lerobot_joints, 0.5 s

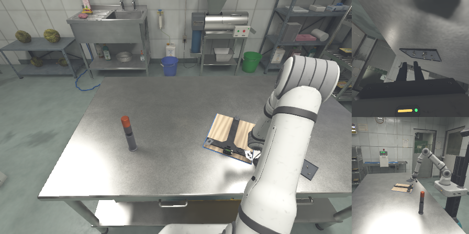R joints 25 43 123 -99 54 -43, 429 -367 66, -9 -84 -53, 92 14 -38, 17. Torso joints 455. Base. Head 0 43. Camera 6 151 731, 73 1 -69, 1 -100 0
{"j1.pos": 24.7, "j2.pos": 42.7, "j3.pos": 122.8, "j4.pos": -99.0, "j5.pos": 54.2, "j6.pos": -43.5, "grip.pos": 16, "t1.pos": 455.0, "forward.pos": 0.0, "left.pos": 0.0, "turn_left.pos": 0.0, "pan.pos": 0.5, "tilt.pos": 43.3}

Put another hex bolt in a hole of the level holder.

{"j1.pos": 38.7, "j2.pos": 45.0, "j3.pos": 128.6, "j4.pos": -137.6, "j5.pos": 56.4, "j6.pos": -10.6, "grip.pos": 16, "t1.pos": 455.0, "forward.pos": -0.1, "left.pos": 0.0, "turn_left.pos": 0.0, "pan.pos": 0.5, "tilt.pos": 43.3}
